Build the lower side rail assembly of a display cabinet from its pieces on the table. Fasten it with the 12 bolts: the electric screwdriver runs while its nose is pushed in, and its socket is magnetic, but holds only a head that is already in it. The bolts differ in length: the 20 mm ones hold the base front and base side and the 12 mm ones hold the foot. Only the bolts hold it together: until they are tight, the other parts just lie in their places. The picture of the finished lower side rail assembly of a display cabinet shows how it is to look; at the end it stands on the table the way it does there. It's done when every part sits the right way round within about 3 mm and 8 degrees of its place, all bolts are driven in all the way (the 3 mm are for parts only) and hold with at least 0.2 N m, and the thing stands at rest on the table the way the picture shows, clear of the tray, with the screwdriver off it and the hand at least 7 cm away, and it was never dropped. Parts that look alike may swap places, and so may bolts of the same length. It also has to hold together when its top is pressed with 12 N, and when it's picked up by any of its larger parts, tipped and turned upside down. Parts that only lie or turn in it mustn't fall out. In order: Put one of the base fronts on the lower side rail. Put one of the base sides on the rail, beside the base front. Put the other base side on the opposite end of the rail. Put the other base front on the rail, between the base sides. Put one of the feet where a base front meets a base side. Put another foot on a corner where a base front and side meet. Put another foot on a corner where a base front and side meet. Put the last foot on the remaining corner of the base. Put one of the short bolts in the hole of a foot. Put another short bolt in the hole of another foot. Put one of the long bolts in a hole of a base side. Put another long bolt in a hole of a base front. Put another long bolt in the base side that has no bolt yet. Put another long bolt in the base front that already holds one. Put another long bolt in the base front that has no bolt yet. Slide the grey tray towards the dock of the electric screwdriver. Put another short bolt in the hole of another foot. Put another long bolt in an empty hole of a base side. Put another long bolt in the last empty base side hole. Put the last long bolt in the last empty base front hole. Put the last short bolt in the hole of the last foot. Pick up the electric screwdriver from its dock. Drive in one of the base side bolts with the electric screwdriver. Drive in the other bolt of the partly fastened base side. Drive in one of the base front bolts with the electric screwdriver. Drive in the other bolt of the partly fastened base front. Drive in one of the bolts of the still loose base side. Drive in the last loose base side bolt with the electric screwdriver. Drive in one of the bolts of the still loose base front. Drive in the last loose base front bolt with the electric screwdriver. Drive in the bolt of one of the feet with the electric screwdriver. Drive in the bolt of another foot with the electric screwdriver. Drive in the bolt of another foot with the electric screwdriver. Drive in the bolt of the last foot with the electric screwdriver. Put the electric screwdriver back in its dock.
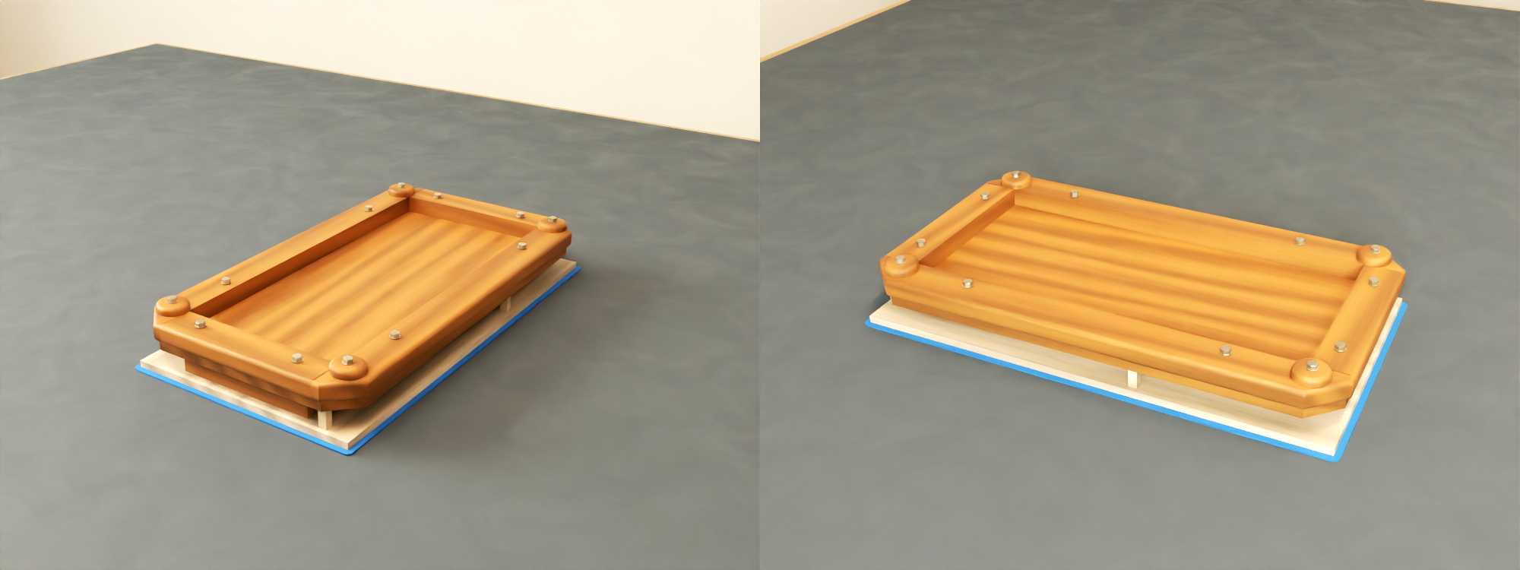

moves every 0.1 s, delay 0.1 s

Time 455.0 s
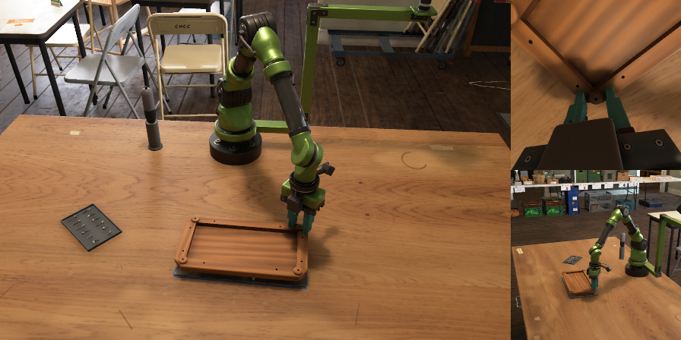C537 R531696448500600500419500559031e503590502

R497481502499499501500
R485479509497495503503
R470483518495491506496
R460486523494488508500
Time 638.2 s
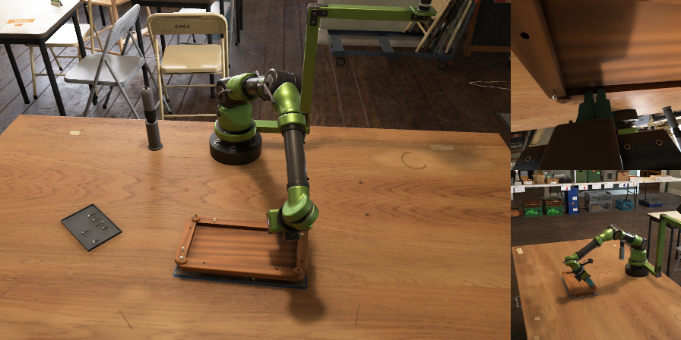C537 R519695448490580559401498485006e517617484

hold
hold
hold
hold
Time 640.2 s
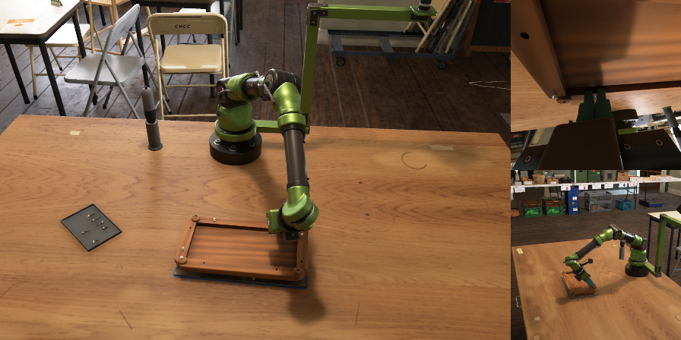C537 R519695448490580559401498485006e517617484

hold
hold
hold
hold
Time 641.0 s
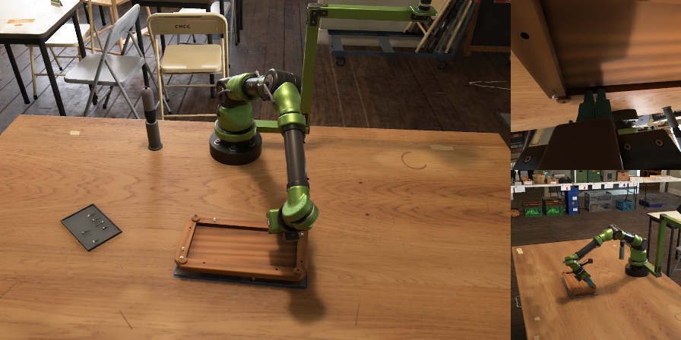C537 R519695448490580559401498485006e517617484

hold
hold
hold
hold
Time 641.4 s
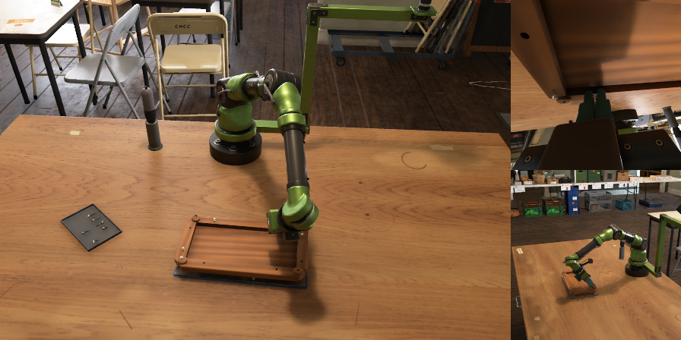C537 R519695448490580559401498485006e517617484

hold
hold
hold
hold
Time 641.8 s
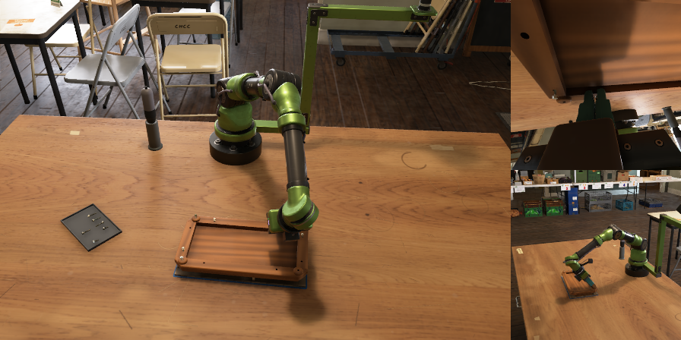C537 R519695448490580559401498485006e517617484

hold
hold
hold
hold
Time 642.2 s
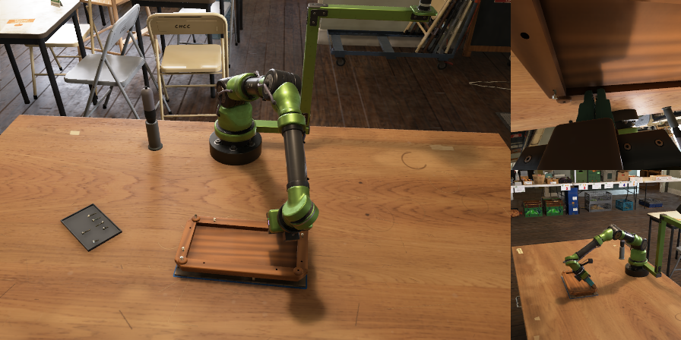C537 R519695448490580559401498485006e517617484

hold
hold
hold
hold
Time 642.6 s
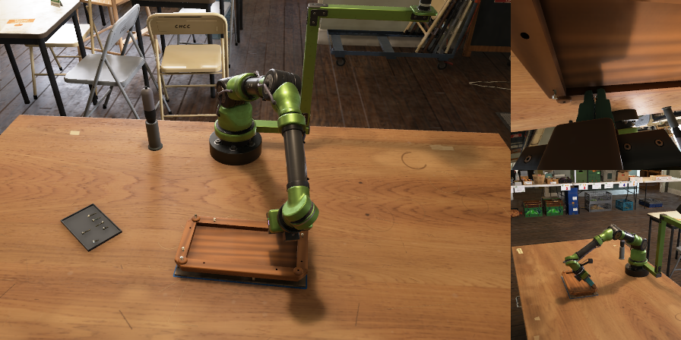C537 R519695448490580559401498485006e517617484

hold
hold
hold
hold
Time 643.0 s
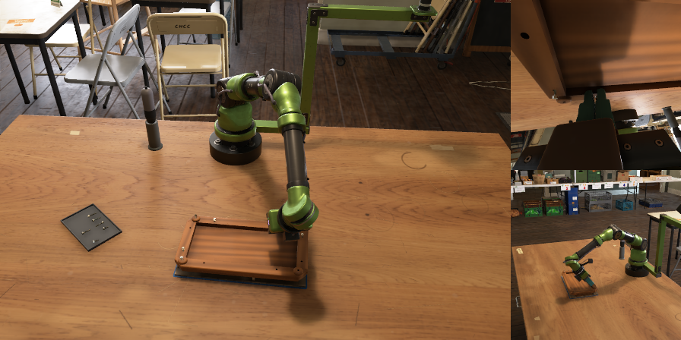C537 R519695448490580559401498485006e517617484

hold
hold
hold
hold
hold
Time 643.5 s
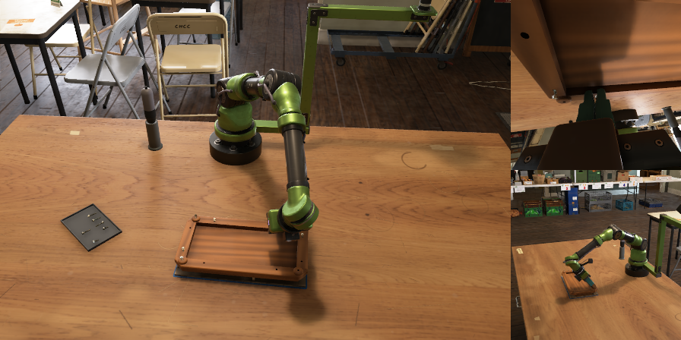C537 R519695448490580559401498485006e517617484

hold
hold
hold
hold
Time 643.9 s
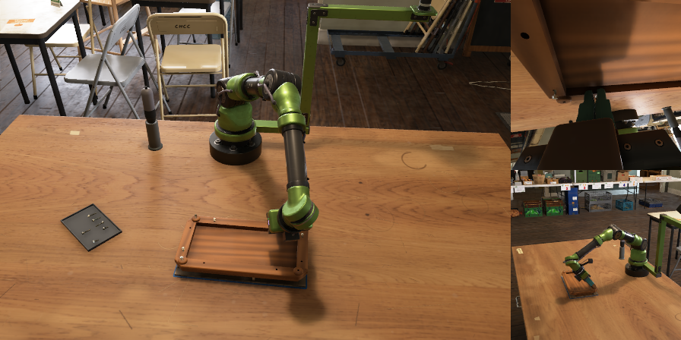C537 R519695448490580559401498485006e517617484

hold
hold
hold
hold
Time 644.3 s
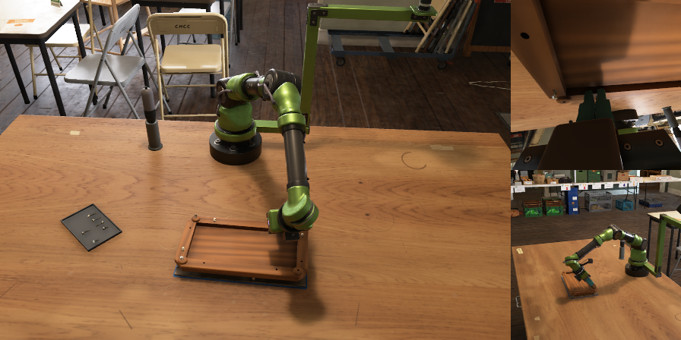C537 R519695448490580559401498485006e517617484

hold
hold
hold
hold
hold
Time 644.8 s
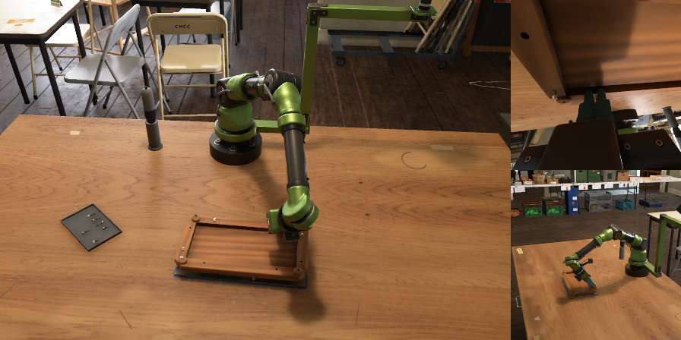C537 R519695448490580559401498485006e517617484

hold
hold
hold
hold
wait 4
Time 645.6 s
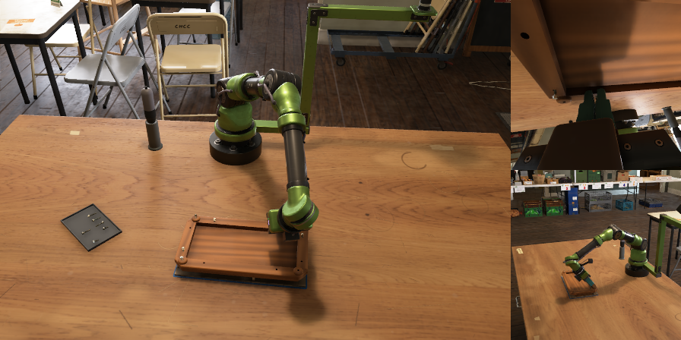C537 R519695448490580559401498485006e517617484

hold
hold
hold
hold
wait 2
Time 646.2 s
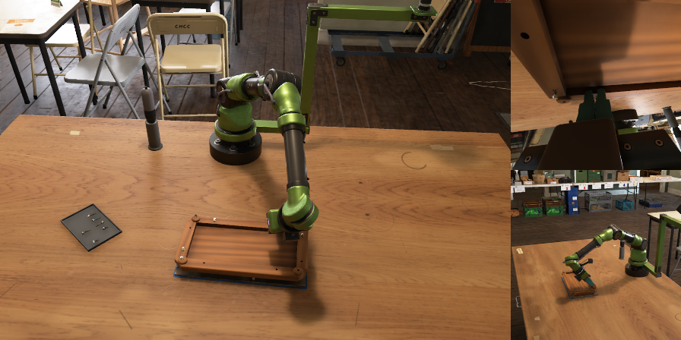C537 R519695448490580559401498485006e517617484

hold
hold
hold
R500500500500500500514
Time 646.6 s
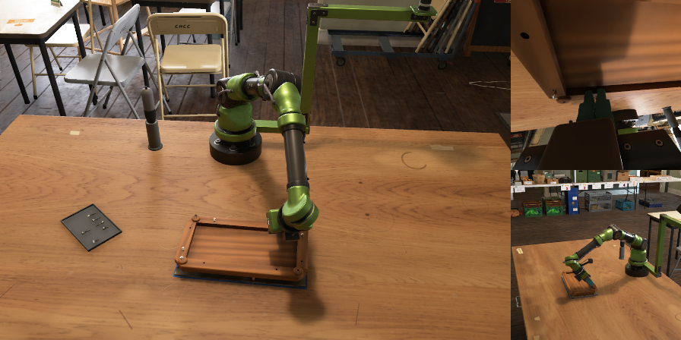C537 R519695448490580559401498485006e517617484

R500500500500500500505
hold
hold
hold
hold
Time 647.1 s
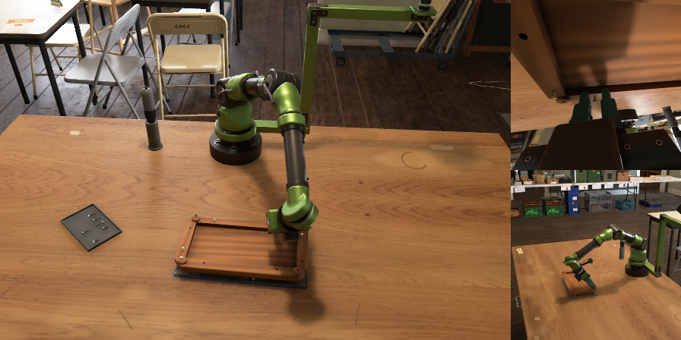C537 R519695448490580559401498485012e517617484

R500497499
R499488496
R493481495497500499500
R477483498490498496500
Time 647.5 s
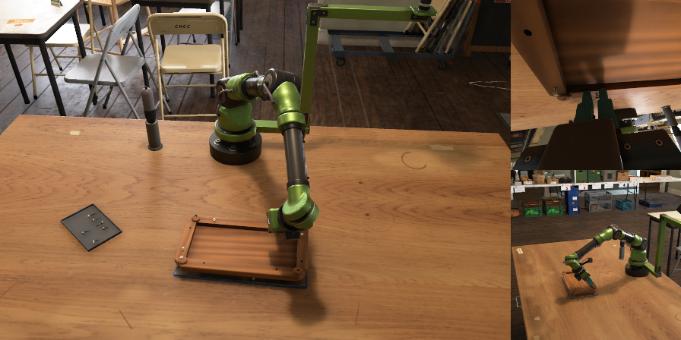C537 R518692447490580559401499485011e516614484

R461488502484497494500
R453492504480497493500
R450494505477497493500
R449494506475498493500
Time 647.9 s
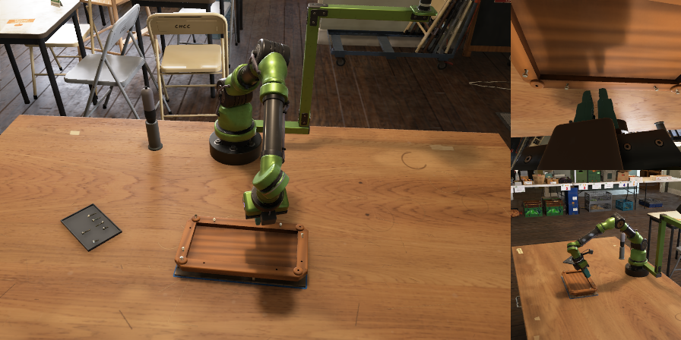C537 R501687447497593536402504480011e506595497

R450494506474499493500
R450493506472501493500
R450494506471503494500
R449498503471506495500
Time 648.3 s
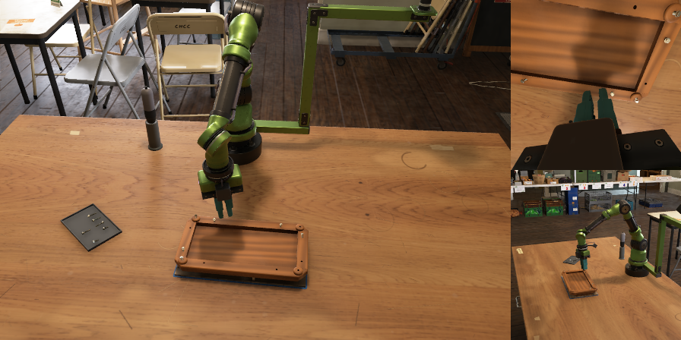C537 R478684449509599495403508478011e491581515

R448502499473509497500
R447504496477510499500e478499505
R446505493481511500500
R447507489485512500500
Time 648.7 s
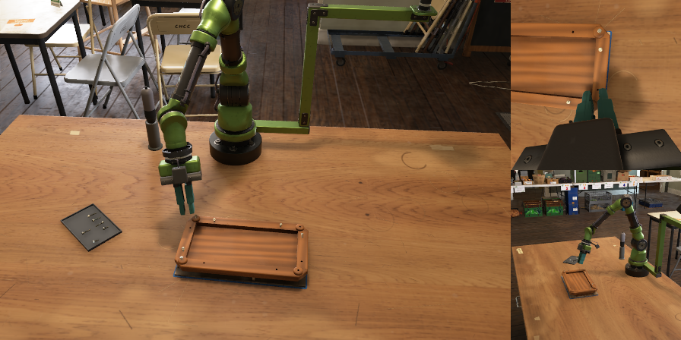C537 R458685449512591460401507487011e483579519

R448508487488512500500
R448508486489511501500
R447508488489513501500
R446509492490516501500
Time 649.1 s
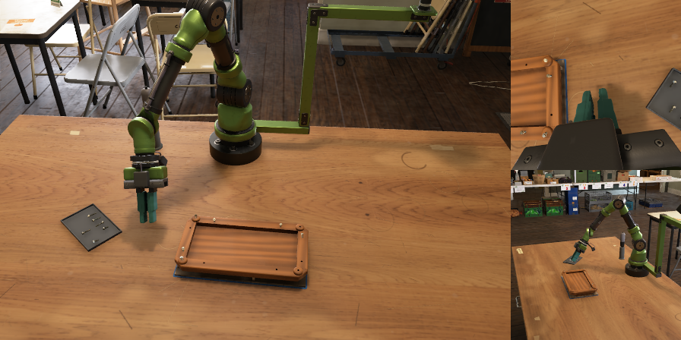C537 R431689442501580440400506506011e468586510

R445510499492519501500
R446510507493523502500e487514485
R453509516495527503500
R472505528498529504500
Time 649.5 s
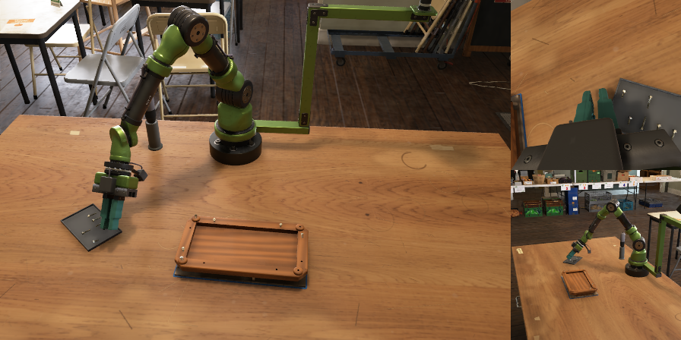C537 R410693443483573434406507532011e462590506

R489503538501528505500
R498504535502523504500
R500506524502517503500
R499508509501509502500e516510481
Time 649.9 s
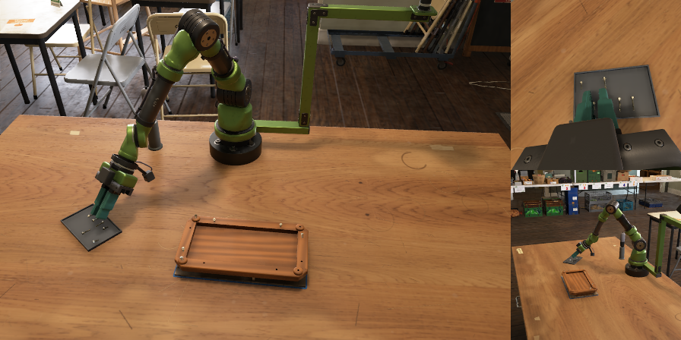C537 R402696459452571449428501569011e473591500

R498509500
R498507497
R499503497
R500501498
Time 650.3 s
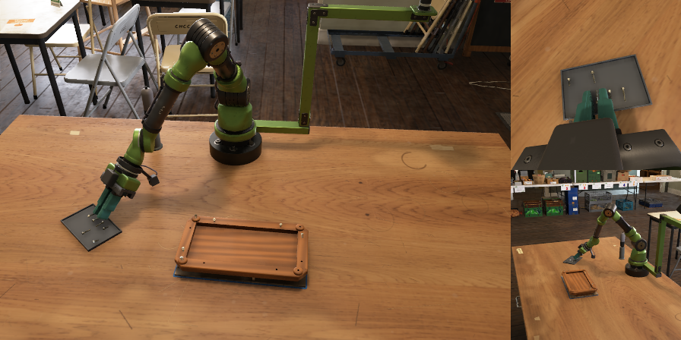C537 R401699459449571452431500572011e474594496

hold
R500500500
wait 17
R500502500
R499504499500502500500e505507491
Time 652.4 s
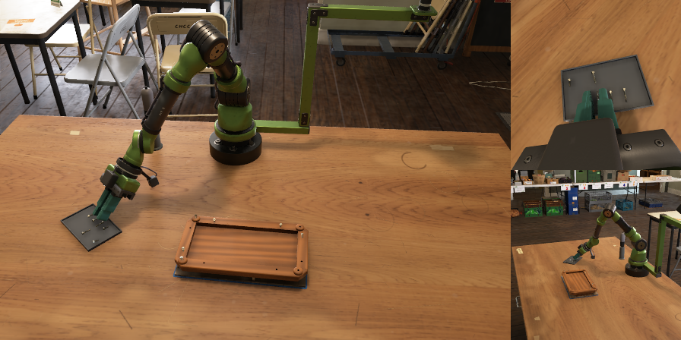C537 R401699459449571451431500572011e474595495

R498505498500503501500
R499506499
R499506499500500500500e501507493
R499504500
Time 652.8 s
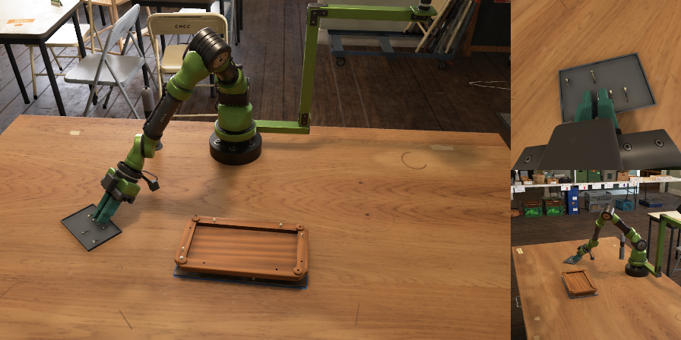C537 R400702459447571453433500574011e476598491

R500503500
hold
R500501500
hold
